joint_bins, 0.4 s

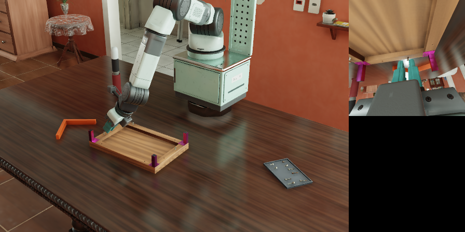R joints -19 61 -15 101 -51 33 -39, 483 -109 61, 6 -62 -78, 99 11 -1, 11. Camera 1365 983 815, -67 -58 -46, -65 76 0

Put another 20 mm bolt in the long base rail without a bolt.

120 107 145 156 128 107 126 30
